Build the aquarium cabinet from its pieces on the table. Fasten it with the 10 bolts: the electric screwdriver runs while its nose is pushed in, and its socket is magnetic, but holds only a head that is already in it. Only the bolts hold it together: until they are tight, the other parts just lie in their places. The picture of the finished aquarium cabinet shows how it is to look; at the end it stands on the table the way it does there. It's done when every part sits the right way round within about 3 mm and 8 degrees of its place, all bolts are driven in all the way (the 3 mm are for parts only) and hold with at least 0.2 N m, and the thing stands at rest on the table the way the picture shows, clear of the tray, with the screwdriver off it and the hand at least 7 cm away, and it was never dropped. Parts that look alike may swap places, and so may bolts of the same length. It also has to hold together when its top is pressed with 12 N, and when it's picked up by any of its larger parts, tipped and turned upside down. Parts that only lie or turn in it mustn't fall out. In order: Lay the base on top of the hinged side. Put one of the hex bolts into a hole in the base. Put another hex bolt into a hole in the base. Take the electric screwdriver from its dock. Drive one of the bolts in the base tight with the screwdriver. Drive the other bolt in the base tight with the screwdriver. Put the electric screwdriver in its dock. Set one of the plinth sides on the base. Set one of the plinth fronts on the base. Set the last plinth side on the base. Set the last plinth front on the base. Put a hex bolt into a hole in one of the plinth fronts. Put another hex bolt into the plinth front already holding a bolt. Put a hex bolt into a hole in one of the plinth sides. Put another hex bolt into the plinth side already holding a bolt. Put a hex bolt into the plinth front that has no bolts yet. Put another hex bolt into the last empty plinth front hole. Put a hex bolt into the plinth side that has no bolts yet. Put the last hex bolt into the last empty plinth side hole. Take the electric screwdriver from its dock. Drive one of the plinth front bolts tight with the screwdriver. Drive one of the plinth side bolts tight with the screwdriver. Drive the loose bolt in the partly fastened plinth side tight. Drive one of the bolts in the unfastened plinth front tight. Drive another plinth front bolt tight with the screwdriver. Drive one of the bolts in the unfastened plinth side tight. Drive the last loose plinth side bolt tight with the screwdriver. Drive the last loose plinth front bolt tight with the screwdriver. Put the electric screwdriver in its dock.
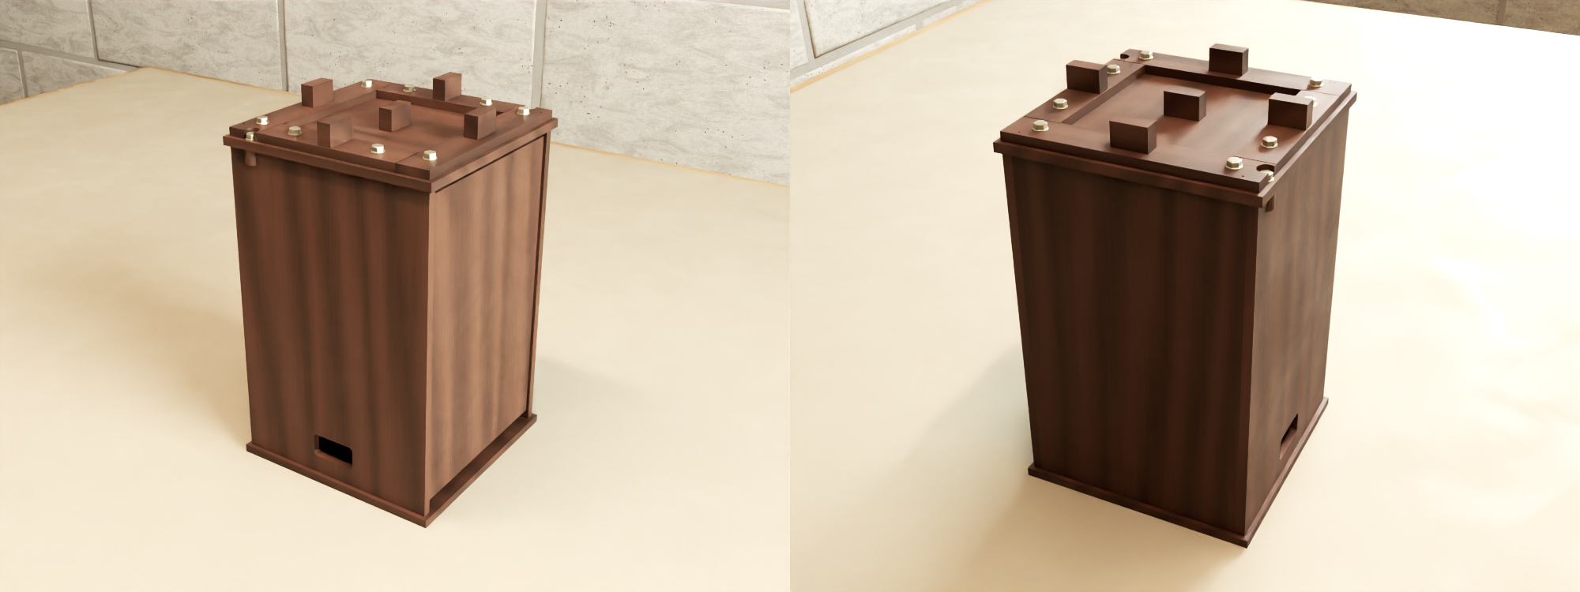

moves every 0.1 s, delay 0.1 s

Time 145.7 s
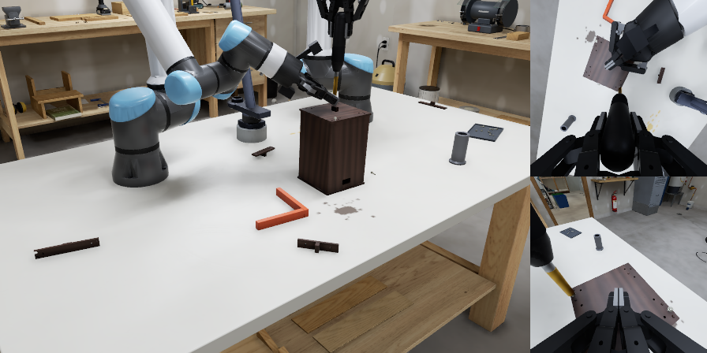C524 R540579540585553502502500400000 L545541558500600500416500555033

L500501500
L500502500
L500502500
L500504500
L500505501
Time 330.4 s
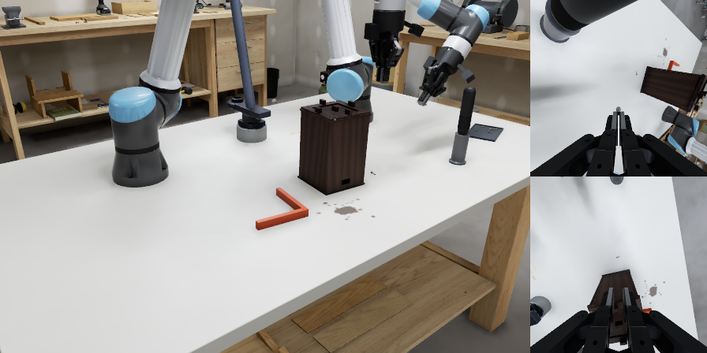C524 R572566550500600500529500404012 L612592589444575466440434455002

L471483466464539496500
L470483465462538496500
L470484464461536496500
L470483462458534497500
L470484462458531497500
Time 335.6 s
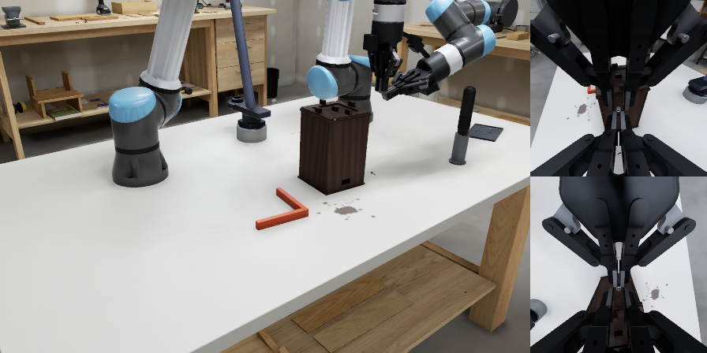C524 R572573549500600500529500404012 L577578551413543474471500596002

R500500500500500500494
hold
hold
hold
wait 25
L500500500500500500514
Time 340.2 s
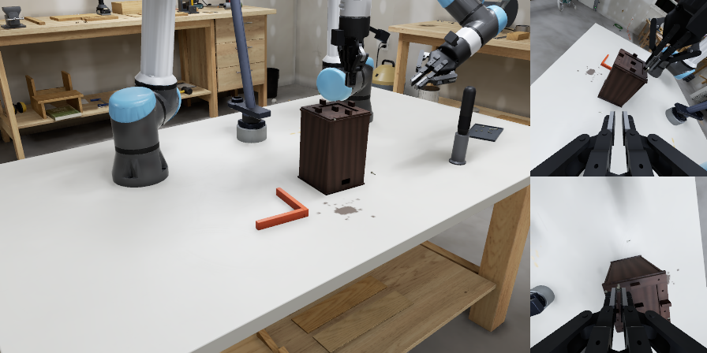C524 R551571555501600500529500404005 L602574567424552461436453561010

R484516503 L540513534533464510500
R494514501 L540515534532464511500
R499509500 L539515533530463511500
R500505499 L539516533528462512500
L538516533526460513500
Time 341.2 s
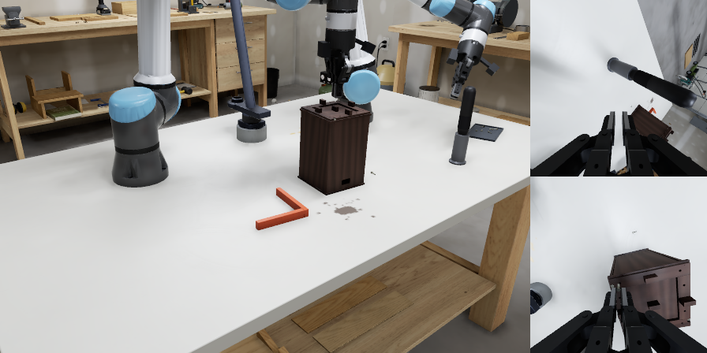C524 R545578556500600500529500404005 L643591602465576445499441419010

L538522534516455514500
L539521533514454514500
L538520532513454514500
L538520532511452514500
L537520532509451513500
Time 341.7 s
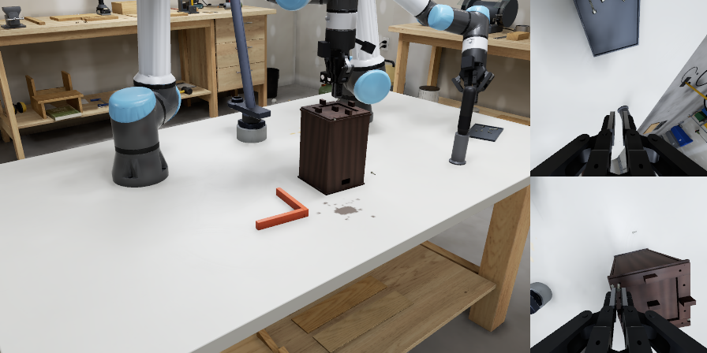C524 R545578556500600500529500404005 L664603620489584447576473441010

L537521532508451512500
L536519530506453511500
L534519528504456510500
L527518521503464507500
L519517513502474504500
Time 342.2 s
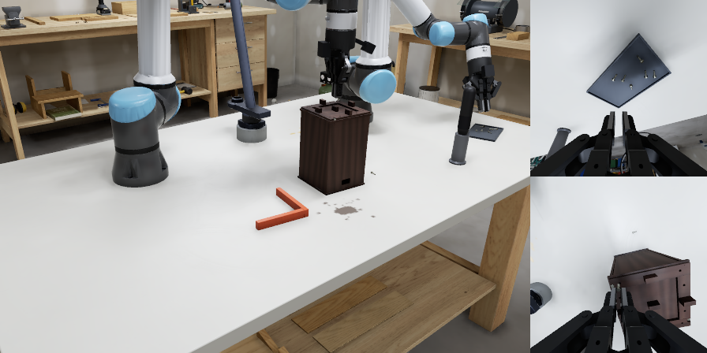C524 R545578556500600500529500404005 L683613635510590457598498518010

L511513506501485502500
L505508502501494500500
L502503500500498499500
hold
hold
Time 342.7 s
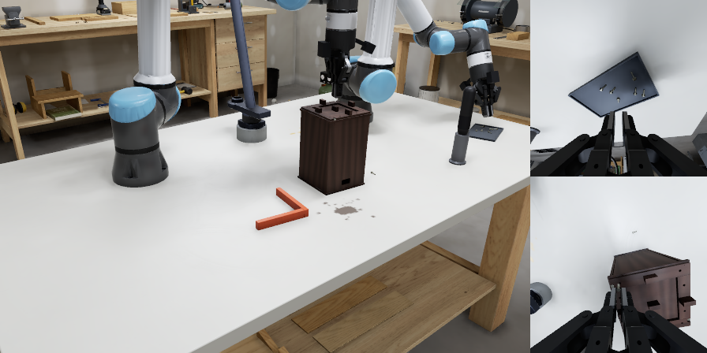C524 R545578556500600500529500404005 L687618638515590460593500537010

hold
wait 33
R501501500 L501505496
R501501499 L503512491500501500500
R500502499 L505519486
R500502499 L507524482500501500500
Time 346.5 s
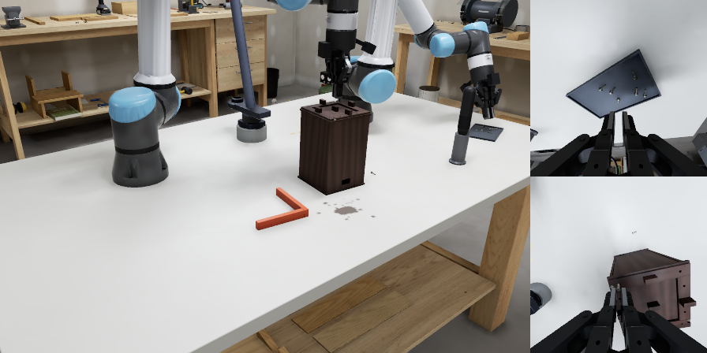C524 R545578556500600500529500404005 L688620636515591460593500536010

R501502500 L506521486500501500500
L503514494
R501500500 L501508499
R501500500 L499505500
L499503500
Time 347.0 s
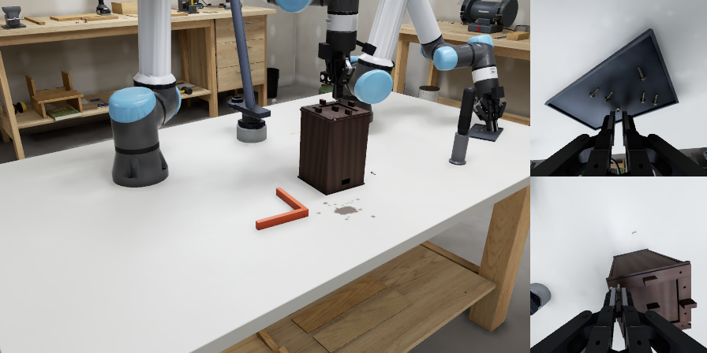C524 R545579556500600500529500404005 L690629631514591460594500535010

R502501501 L500502500500500500495
R501501500 L500502500500500500495
L500503500499500500495
L500503500498500500500
L500502500
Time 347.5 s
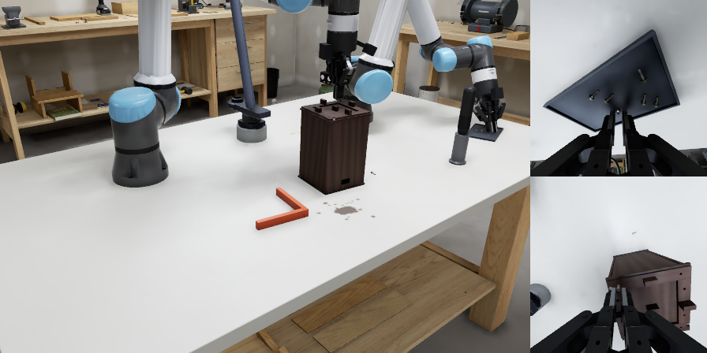C524 R546579556500600500529500404005 L690630631515590460594500535010

hold
L500502500500500499500
hold
hold
hold
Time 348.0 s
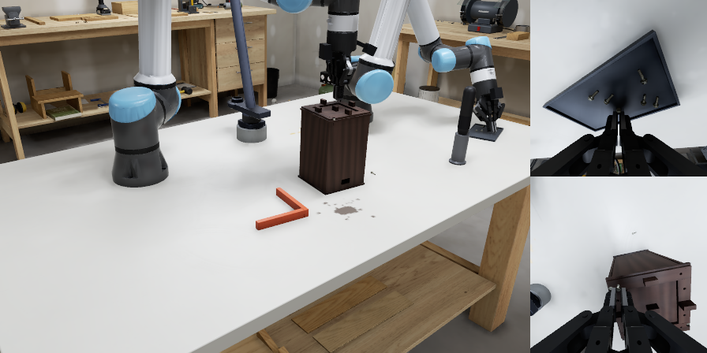C524 R546579556500600500529500404005 L690630631516590458594500535002

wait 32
R499501500 L500499500
R499502499 L499495499
R500502499 L496488496500505499500
R500502499500500500505 L491482492500512497500
L482478486500522494500
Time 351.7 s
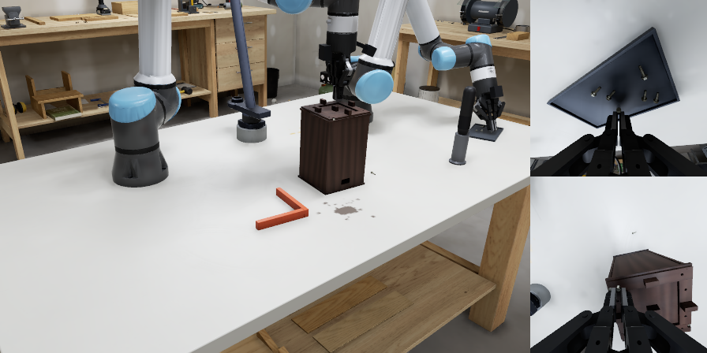C524 R546580556500600500529500404005 L689627630515590458595500533002

L472477480500532492500
L466476475499541489500
L462476472498547487500
R500497500 L459476471496549486500
R501494500 L458474470495549486500
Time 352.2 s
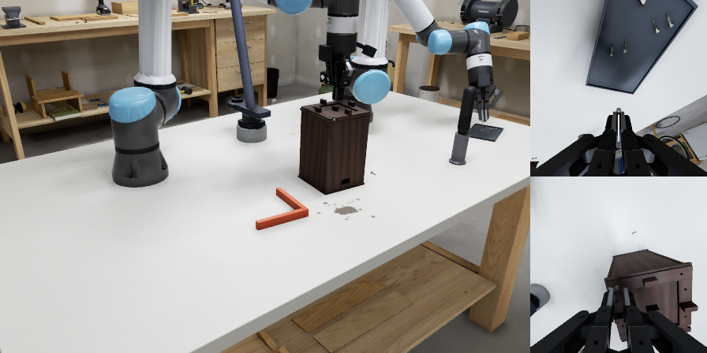C524 R546580556500600500529500404011 L674615619502587451594481471002

R506489499 L459474470493548486500
R512485497500500500505 L460474470492547486500
R523483495 L462474470490546486500
R533483494500500500496 L463472469488547486500
R539484492 L464473470487546486500
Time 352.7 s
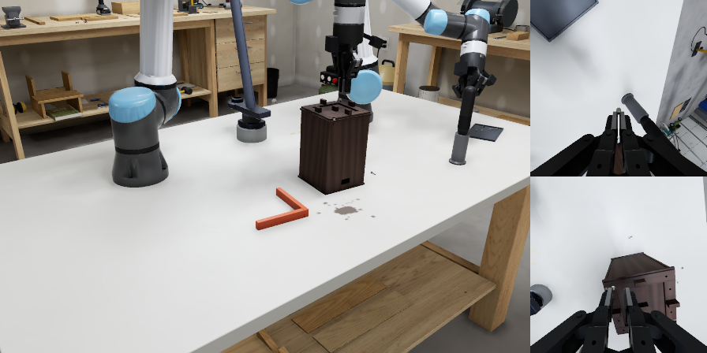C524 R551574554500600500529500404016 L652601603481583447530454417002

R541485491 L464473470485545486500
R535489491 L462475470483544486500
R526493493 L459477470482544486500
R515497495 L458478470480544487500
R507500497 L458478470479544488500
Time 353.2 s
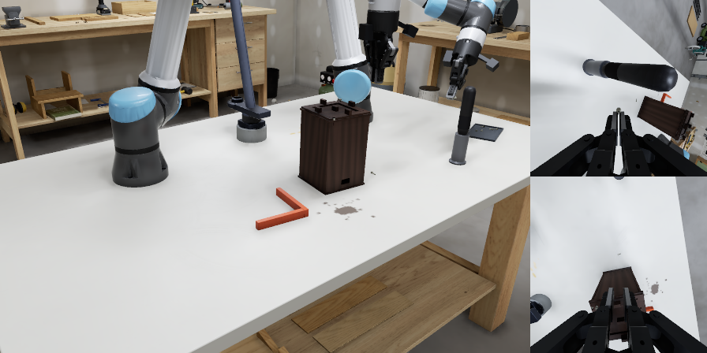C524 R570567550500600500529500404013 L631587587460577450449436442002

R503501499 L458480471477543488500
R501500500500500500500 L458482472475542489500
L456484469473543489500
L456486466471542490500
L456488466469542491500
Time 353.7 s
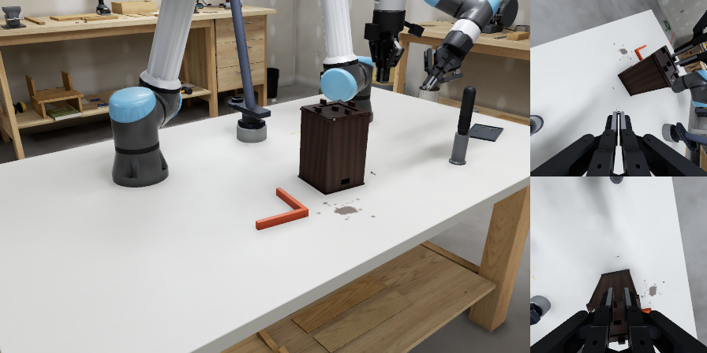C524 R572566549500600500529500404013 L608577572440569460420445526002

L457491468468540493500
L458497471470536494500
L460503474474531495500
L467506479480522497500
L475509485487514499500
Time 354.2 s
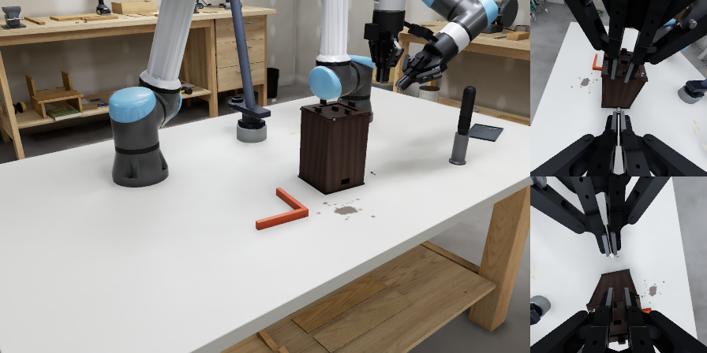C524 R572567549500600500529500404013 L585574556424560473459488590002

L486509491494506500500
L492507495
hold
L499501499
hold
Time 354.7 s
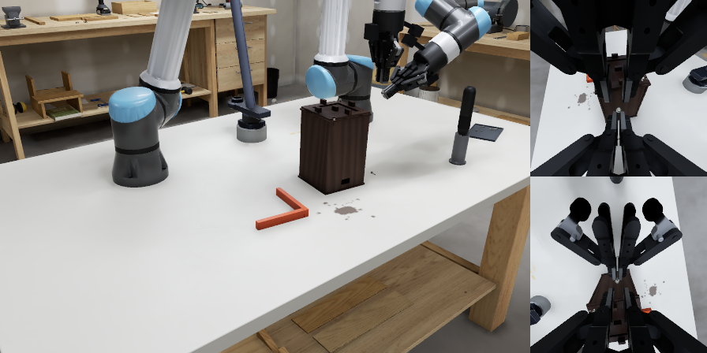C524 R572567549500600500529500404013 L577577551422558477471500596002

hold
hold
hold
hold
hold
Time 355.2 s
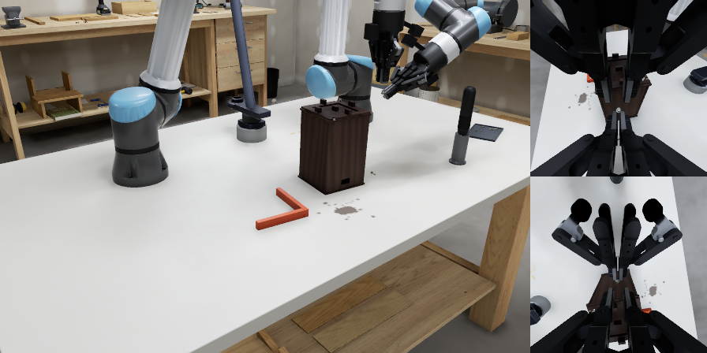C524 R572567549500600500529500404013 L577577551422557476471500596002

hold
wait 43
R500502501
R500506501
R500509501
R500511500
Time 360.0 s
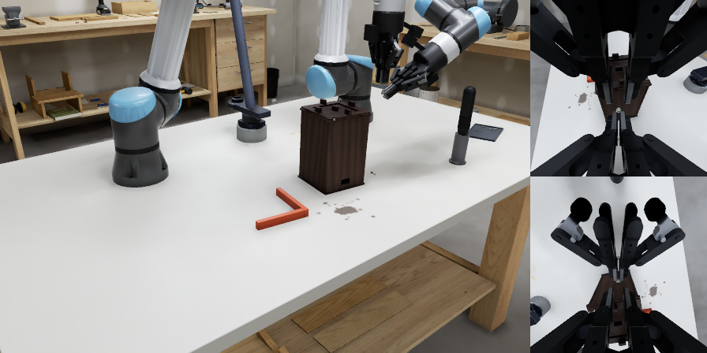C524 R572568549500600500529500404013 L577577551422557476471500596002

R500510500
R500508500
R500505500
R500504500
hold
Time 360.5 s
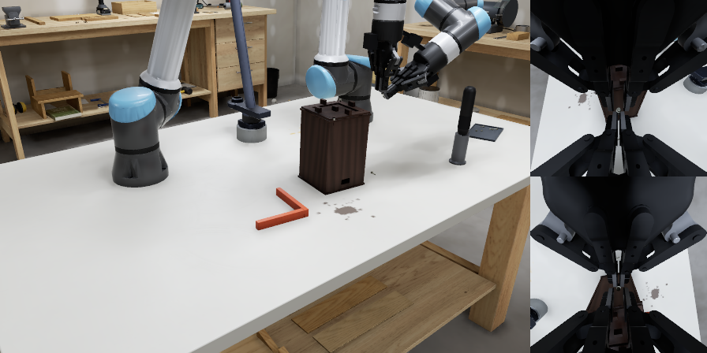C524 R572572549500600500529500404013 L577577551422557476471500596002

hold
R500501499500500500494
hold
hold
hold
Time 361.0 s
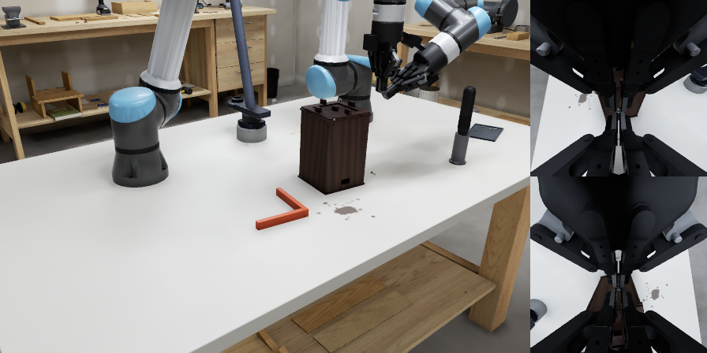C524 R572573549500600500529500404006 L577578551422558476471500596002

hold
hold
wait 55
L500499501500500500505
L500499501500500500504
hold
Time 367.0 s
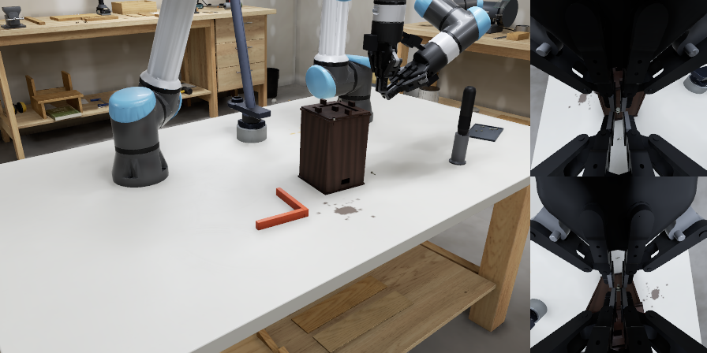C524 R572573549500600500529500404006 L577577551422558476471500596010

hold
hold
L502499500
L505497501
R499499499 L511494504
R497498497500501500500 L517490507
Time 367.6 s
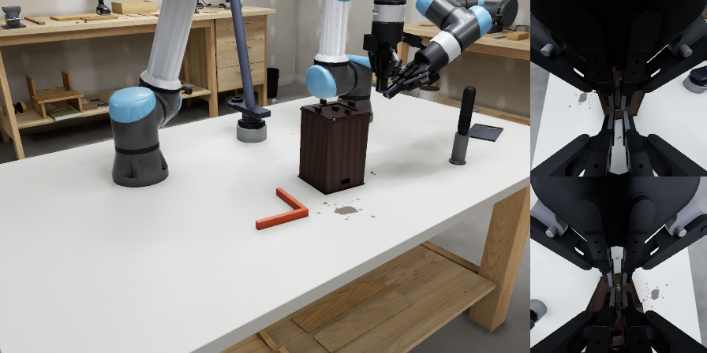C524 R572573549500600500529500404006 L578577552422558476471500596010

R491494493500502500500 L525489514502499498500
R484491487500503500500 L531491520504497495500
R478493481500504500500 L537494526506496493500
R474501475500505500500 L540497531508495492500
R476509477500505500500 L541502534509494491500
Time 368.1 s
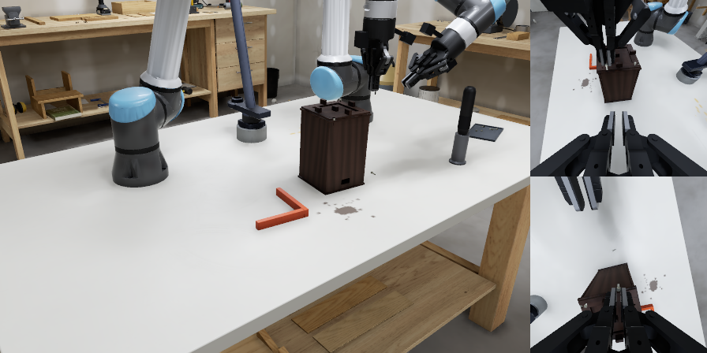C524 R564570543500600500524500403006 L595572562428565476465497594010

R483513483500504500500 L540508534509494491500
R489514490 L541511534509494491500
R495512496499501501500 L540512533509494491500
R498509499 L540514532509494490500
R500506500 L538517532509495490500
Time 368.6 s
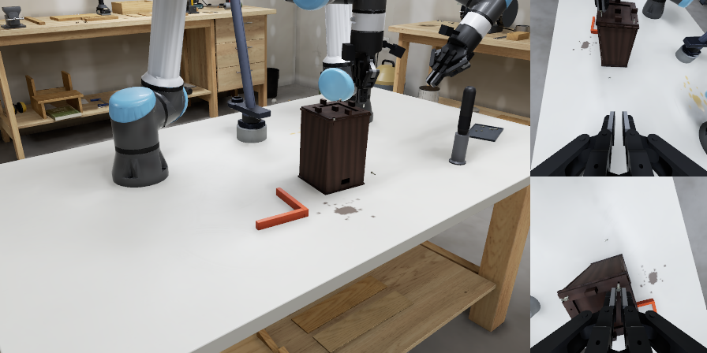C524 R557577536500600500519500402006 L617576579442578478453490588010

R500503500 L539520533509495490500
L538523533509494491500
L537525533509494491500
L537526535508494490500
L539525534508494490500
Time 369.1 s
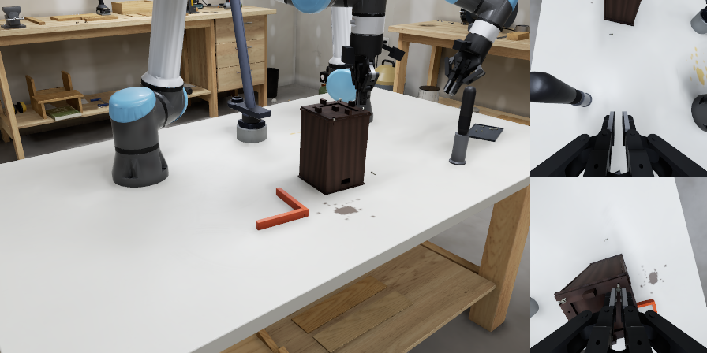C524 R557578536500600500519500402006 L637588597457589485442485580010

L539523530509495491500
L540524529509495490500
L538524530508494490500
L537524532508494491500
L537524533508494490500
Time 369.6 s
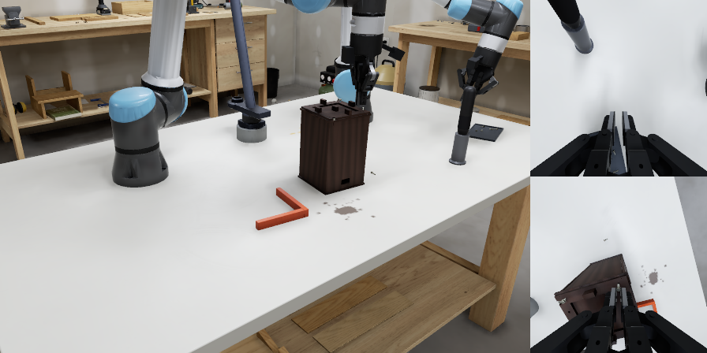C524 R557578536500600500519500402006 L658601613473596494432485571010

L537523533508494490500
L537521531508494491500
L532519527508495492500
L524518521506497493500
L515516514504498495500
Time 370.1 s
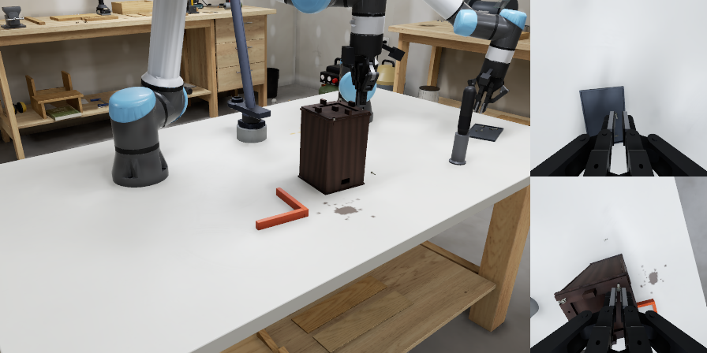C524 R557578536500600500519500402006 L677612629487599505423487562010

L507512507502499497500
L502507502
hold
L500501500
hold
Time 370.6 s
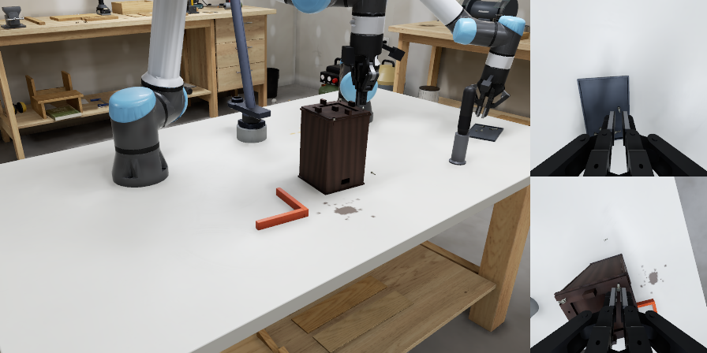C524 R557578536500600500519500402006 L679616632490599507422488561010

hold
hold
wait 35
L500505501
R500501500 L499512503
R500502500 L499521505
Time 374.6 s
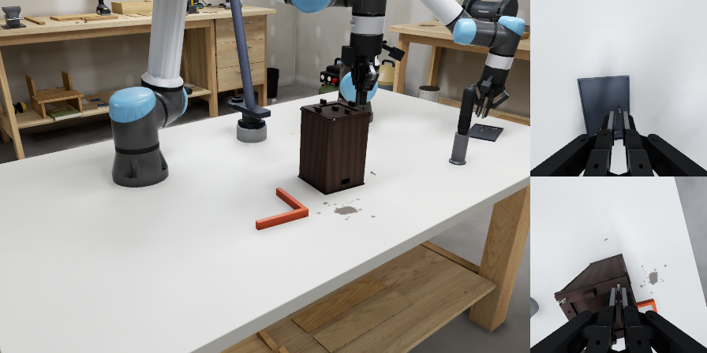C524 R557578536500600500519500402006 L680617632490599507422488561010

R499502500 L499527507
R500502500 L500525506
R500501500 L500517503
L501508500
R501500500 L501505500
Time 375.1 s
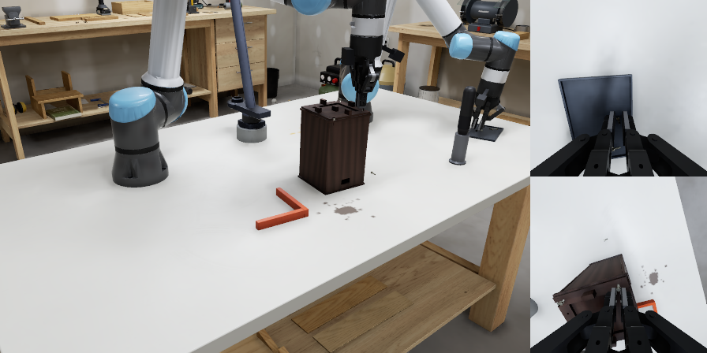C524 R557579536500600500519500402006 L679628635490599507422488561010

L500503500
R501501500 L500502500500500500497
hold
R501501500
R500501500
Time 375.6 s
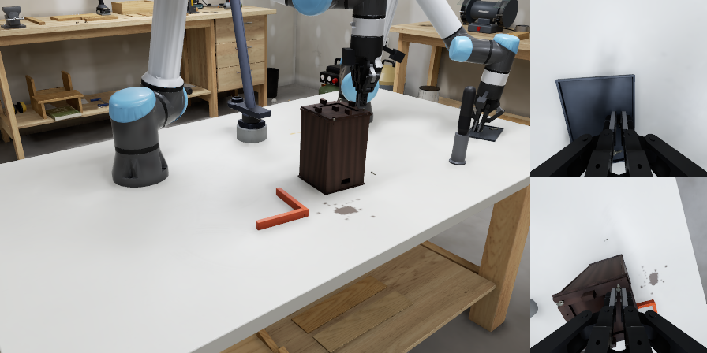C524 R557579536499600500519500402006 L680630635490599507422488561006

R500501500
hold
hold
hold
hold
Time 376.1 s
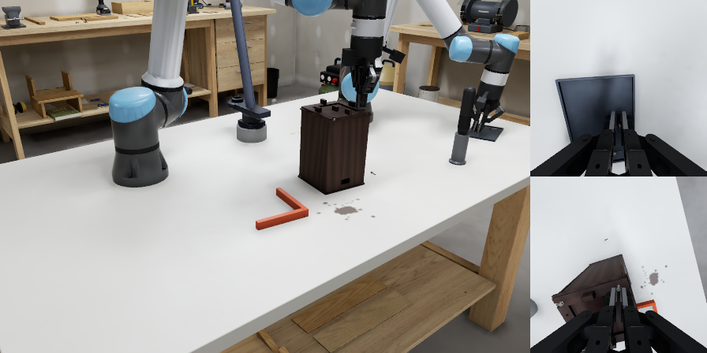C524 R557579536499600500519500402006 L680630635490599507422488561006

hold
hold
hold
hold
hold
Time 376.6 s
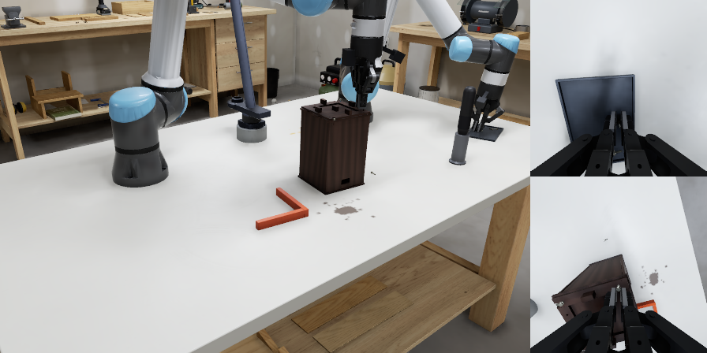C524 R557579536499600500519500402006 L680630635490599507422488561006

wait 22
R500501500 L499499500
L499497500
R500502501 L499494499
R501502501500500500505 L500492497
R501502500 L499494493
L497497488
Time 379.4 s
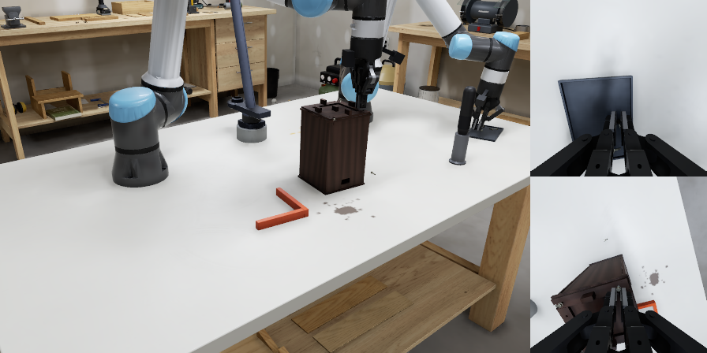C524 R557580536499600500519500402012 L679628634490599507422488561006

L496499484
R500499500 L496499484
R500497500 L498502490
R500495500 L499506495
R500493500 L500507499
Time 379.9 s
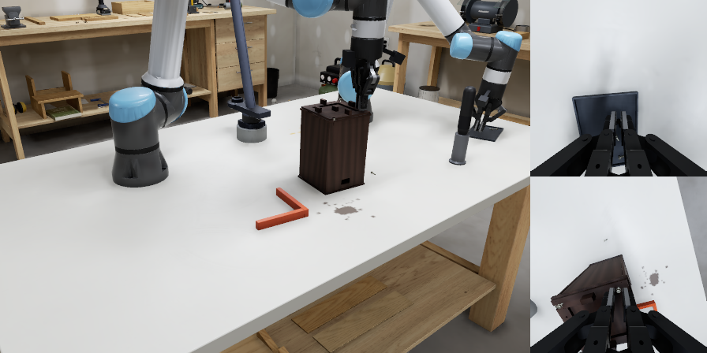C524 R557580536499600500519500402011 L677627627490599508422488561006

R500490500 L500506500
R500490500
R500493500
R500497500
hold
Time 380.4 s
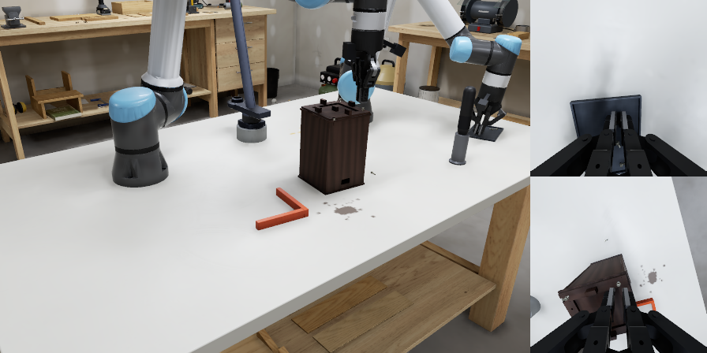C524 R557575536500600500519500402011 L677630627490599507422488561006

hold
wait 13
L500500500500500500506
hold
hold
hold
